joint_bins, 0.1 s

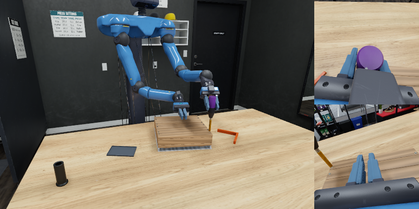R joints -28 15 74 -73 -61 -97, 656 -125 924, 81 -52 -26, -54 -84 0, 12. L joints -16 45 53 20 -51 -25, 798 -56 1005, 63 -46 -63, -58 -81 1, 41. Torso joints 704. Base. Camera 1383 -855 1317, -77 57 -30, 59 80 -1

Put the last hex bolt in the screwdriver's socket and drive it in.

128 128 128 128 128 128 32 128 128 128 128 128 128 84 128 128 128 128
